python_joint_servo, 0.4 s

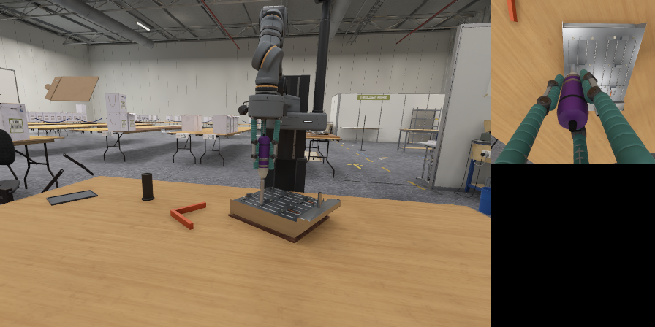R joints 20 -22 44 97 -13 46 -112, 604 -46 952, 0 0 -100, -98 -21 1, 36. Torso joints 845. Base. Camera 1294 29 1086, -97 -18 -19, -19 98 2
arm.servo_j([0.353, -0.377, 0.764, 1.691, -0.218, 0.804, -1.963])
arm.gripper.move(0.036)
torso.move(0.845)
base.move(0.000, 0.000, 0.000)

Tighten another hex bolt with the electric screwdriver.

arm.servo_j([0.352, -0.377, 0.774, 1.690, -0.220, 0.795, -1.955])
arm.gripper.move(0.000)
